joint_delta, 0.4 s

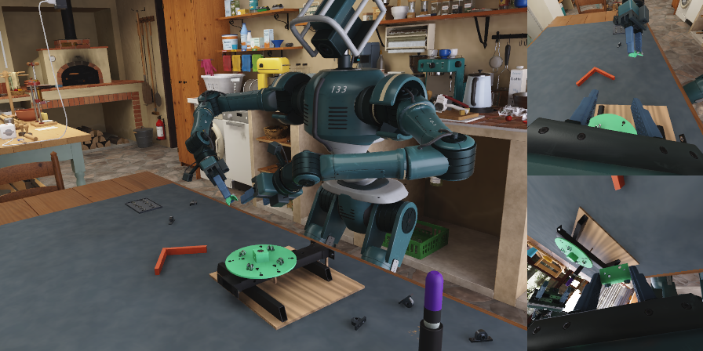R joints 84 65 -104 114 -59 43 64, 392 -140 158, 0 72 -70, -59 -56 -58, 47. L joints 71 54 -80 103 -54 47 -79, 458 85 219, 3 -85 -53, -95 14 -27, 55. Torso joints 396. Base. Camera 1096 920 584, -60 -75 -28, -77 63 -5

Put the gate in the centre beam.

R495394502439680414727490 L483500489520605452583500 T495 B500500500
